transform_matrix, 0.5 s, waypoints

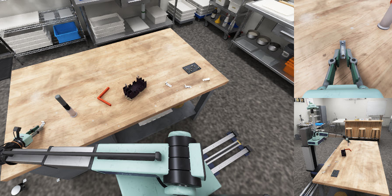R 676 632 18, 72 -51 -47, -58 -82 0, 17. Base. Camera 20 138 899, 52 -25 -82, -44 -90 0
matrix: 0.386 -0.576 0.721 0.676 -0.269 -0.818 -0.509 0.632 0.883 0.003 -0.470 0.018; gripper: 0.017
base: 0.000 0.000 0.000

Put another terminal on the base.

matrix: 0.483 -0.627 0.611 0.679 -0.388 -0.779 -0.493 0.540 0.785 0.001 -0.619 0.189; gripper: 0.000
